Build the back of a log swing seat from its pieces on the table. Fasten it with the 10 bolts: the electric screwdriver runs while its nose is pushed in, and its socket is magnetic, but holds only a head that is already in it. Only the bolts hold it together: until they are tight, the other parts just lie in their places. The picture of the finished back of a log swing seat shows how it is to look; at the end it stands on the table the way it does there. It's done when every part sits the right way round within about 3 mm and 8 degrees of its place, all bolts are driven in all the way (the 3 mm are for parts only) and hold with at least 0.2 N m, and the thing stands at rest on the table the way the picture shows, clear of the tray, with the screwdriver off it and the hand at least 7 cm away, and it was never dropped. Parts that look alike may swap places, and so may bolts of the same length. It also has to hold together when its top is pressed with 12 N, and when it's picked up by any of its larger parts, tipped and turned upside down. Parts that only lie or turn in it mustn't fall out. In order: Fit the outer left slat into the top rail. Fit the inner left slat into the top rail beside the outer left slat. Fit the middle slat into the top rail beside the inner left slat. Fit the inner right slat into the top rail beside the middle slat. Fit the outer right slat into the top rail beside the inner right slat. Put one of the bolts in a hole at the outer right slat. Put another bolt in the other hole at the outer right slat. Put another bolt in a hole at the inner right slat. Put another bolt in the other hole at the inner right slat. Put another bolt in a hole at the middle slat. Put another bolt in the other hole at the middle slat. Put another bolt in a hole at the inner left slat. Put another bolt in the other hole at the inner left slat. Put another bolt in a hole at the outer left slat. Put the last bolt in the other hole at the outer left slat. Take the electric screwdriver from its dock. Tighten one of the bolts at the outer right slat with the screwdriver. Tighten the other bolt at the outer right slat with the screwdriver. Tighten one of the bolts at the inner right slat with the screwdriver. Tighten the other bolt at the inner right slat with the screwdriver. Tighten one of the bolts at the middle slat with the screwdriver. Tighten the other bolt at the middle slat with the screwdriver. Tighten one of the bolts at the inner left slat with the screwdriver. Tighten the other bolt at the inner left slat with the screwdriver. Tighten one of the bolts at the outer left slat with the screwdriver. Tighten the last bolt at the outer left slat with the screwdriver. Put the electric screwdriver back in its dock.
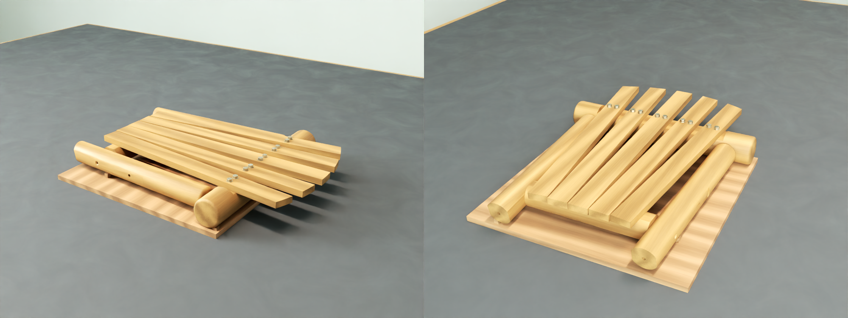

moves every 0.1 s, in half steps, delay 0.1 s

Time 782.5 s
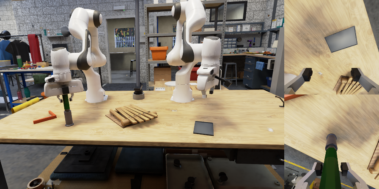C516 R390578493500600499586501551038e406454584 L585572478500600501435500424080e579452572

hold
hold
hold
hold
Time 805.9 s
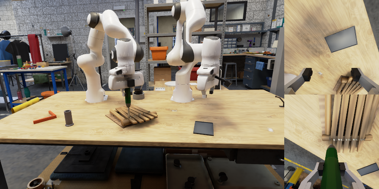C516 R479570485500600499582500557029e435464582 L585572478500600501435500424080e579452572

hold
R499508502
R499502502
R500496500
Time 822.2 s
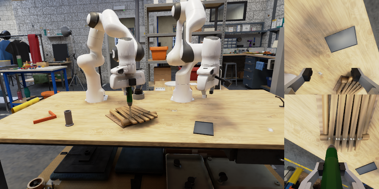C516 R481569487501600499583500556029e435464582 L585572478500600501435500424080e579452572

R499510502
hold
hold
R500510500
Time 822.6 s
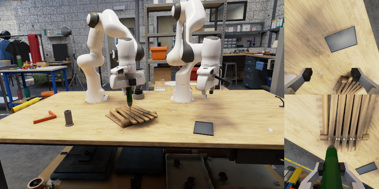C516 R481569487501600499583500556029e435464582 L585572478500600501435500424080e579452572

hold
R500512500
hold
hold
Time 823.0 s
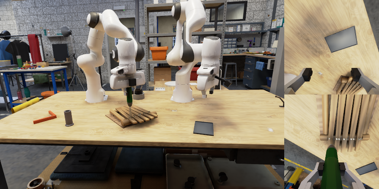C516 R481569487500600499583500556029e435464582 L585572478500600501435500424080e579452572

hold
hold
R499512502
hold
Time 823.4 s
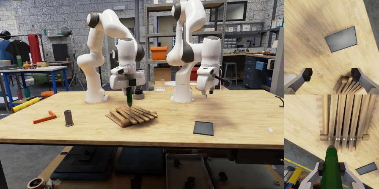C516 R481569487500600499583500556029e435464582 L585572478500600501435500424080e579452572

hold
hold
hold
hold
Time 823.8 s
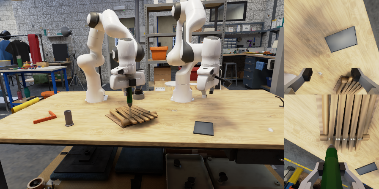C516 R481569487501600499583500556029e435464582 L585572478500600501435500424080e579452572

hold
hold
hold
hold
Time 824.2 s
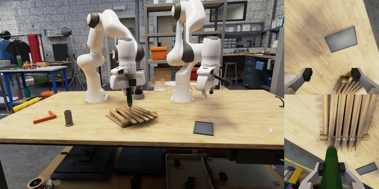C516 R481569487501600499583500556029e435464582 L585572478500600501435500424080e579452572

hold
hold
hold
hold
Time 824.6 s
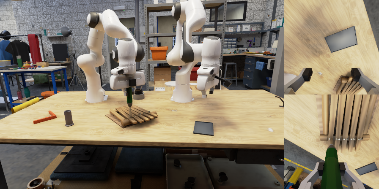C516 R481569487501600499583500556029e435464582 L585572478500600501435500424080e579452572

hold
R500510500
hold
hold
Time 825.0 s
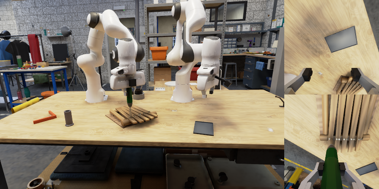C516 R481570487500600499582500557029e435464582 L585572478500600501435500424080e579452572

hold
hold
hold
hold
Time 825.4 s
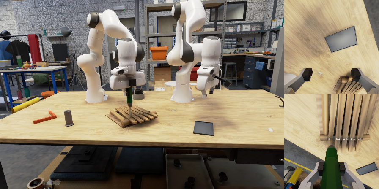C516 R481570487500600499583500556029e435464582 L585572478500600501435500424080e579452572

hold
hold
hold
hold
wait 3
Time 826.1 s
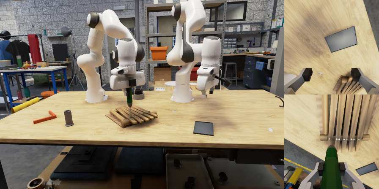C516 R481570487500600499583500556029e435464582 L585572478500600501435500424080e579452572

hold
hold
hold
hold
hold
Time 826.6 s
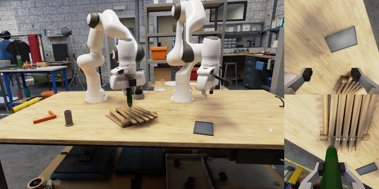C516 R481570487500600499583500556029e435464582 L585572478500600501435500424080e579452572

hold
hold
hold
R499502502
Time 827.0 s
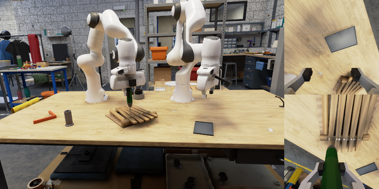C516 R481570487500600499583500556029e435464582 L585572478500600501435500424080e579452572

R499496502e504498508
R499494502
R499492502
R500492500
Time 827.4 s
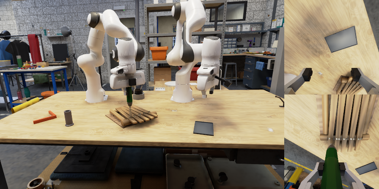C516 R481569487501600499583500556029e435464583 L585572478500600501435500424080e579452572

R500492500502498501500
R500496500500490500500
R500496500500480500500
R500498500500484500500
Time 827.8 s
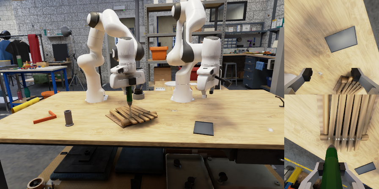C516 R481568487501600499581500559029e435463583 L585572478500600501435500424080e579452572

hold
hold
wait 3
R500496500
R503492499
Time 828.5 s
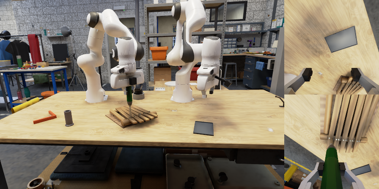C516 R481568487501600499576500565029e434463583 L585572478500600501435500424080e579452572

R507488498501502503500
R515488494506504506500
R524492491510508508500
R531498489514512509500
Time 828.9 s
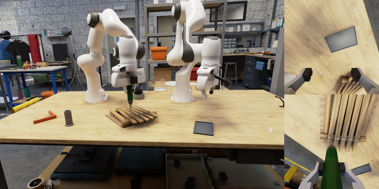C516 R483566486499600501577500563029e435464583 L585572478500600501435500424080e579452572

R533500490513512511500
R528502492510508508500
R516500495507504504500
hold
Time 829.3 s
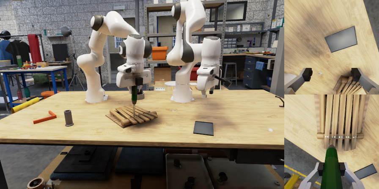C516 R489566484493599510582500557029e442470578 L585572478500600501435500424080e579452572

hold
hold
R502498501
hold
hold
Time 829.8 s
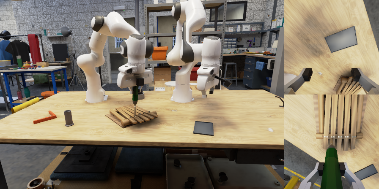C516 R490566484492599512583500557029e442471577 L585572478500600501435500424080e579452572

hold
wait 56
R497500503
R496502507
R496502507
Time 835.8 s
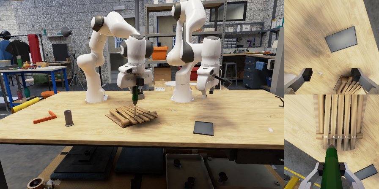C516 R489566484492599512582500557029e442471577 L585572478500600501435500424080e579452572

R499502504
R499502502
R499502502
hold
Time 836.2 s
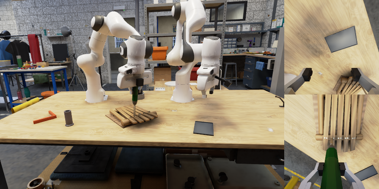C516 R489567485492599512582500557029e442471578 L585572478500600501435500424080e579452572

R499500502
hold
R499498504
R496498505498500499500
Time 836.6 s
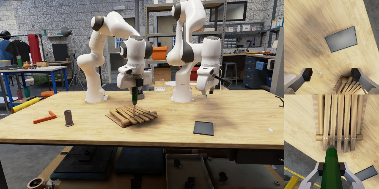C516 R489567486492599512582500557029e442470578 L585572478500600501435500424080e579452572

R496500505495500496500
R493500508493500496500
R492498510493500496500
R492498512494500494500
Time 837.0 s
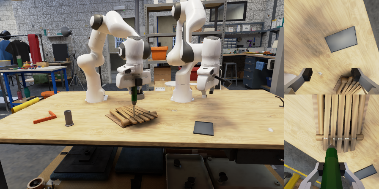C516 R488567487495600507582500557029e440468580 L585572478500600501435500424080e579452572

R492500512492500493500
R492500512492500493500
R494500511493500496500
R496500507
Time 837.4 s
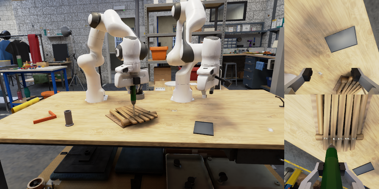C516 R486567490500600501582500557029e436464583 L585572478500600501435500424080e579452572

R499502504498500499500
R499504502
R500506500
hold
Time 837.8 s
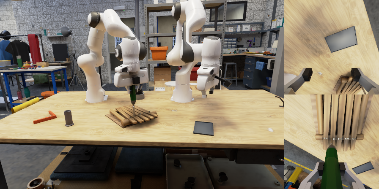C516 R486567490500600499583500556029e435463585 L585572478500600501435500424080e579452572

R500506500
hold
hold
hold
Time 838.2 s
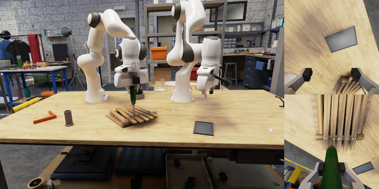C516 R486568490500600499583500556029e436463584 L585572478500600501435500424080e579452572

hold
hold
hold
hold
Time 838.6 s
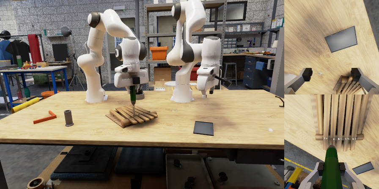C516 R486568490500600499583500556029e436463584 L585572478500600501435500424080e579452572

R500508500
R500510500
R500510500
R500510500
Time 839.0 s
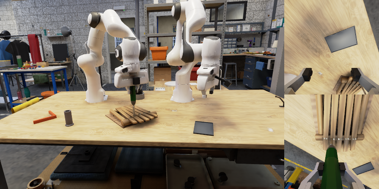C516 R486568490500600499583500557029e436463584 L585572478500600501435500424080e579452572

hold
hold
hold
R500510500
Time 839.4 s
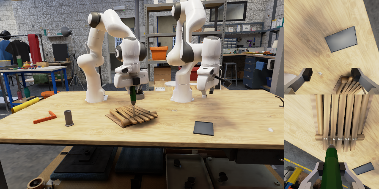C516 R486568490500600499582500557029e436464584 L585572478500600501435500424080e579452572

hold
R499510502
hold
R499510502
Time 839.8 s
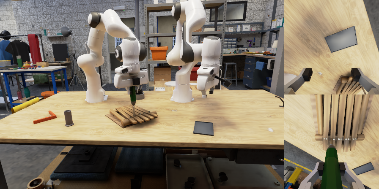C516 R486568490500600499583500557029e436464584 L585572478500600501435500424080e579452572

hold
hold
hold
hold
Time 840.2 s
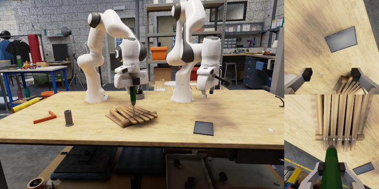C516 R486569490500600499582500557029e436464584 L585572478500600501435500424080e579452572

R499510502
hold
hold
hold
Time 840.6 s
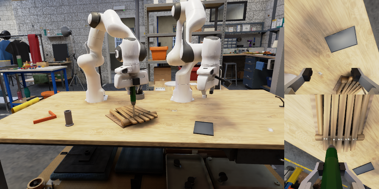C516 R486569490500600499582500557029e436464584 L585572478500600501435500424080e579452572

hold
R499510502
hold
hold
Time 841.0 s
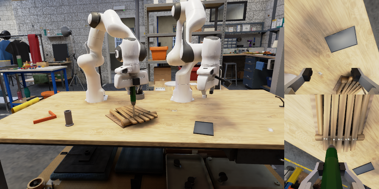C516 R486569490500600499582500557029e436464584 L585572478500600501435500424080e579452572

hold
R499510502
hold
R500510500
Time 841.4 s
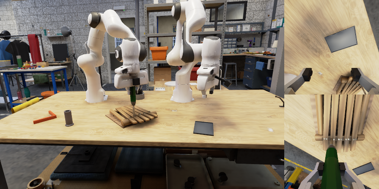C516 R486569490500600499582500557029e436464584 L585572478500600501435500424080e579452572

hold
R499512502
hold
hold
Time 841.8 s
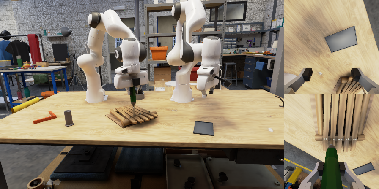C516 R486569490500600499582500557029e436464584 L585572478500600501435500424080e579452572

hold
hold
hold
hold
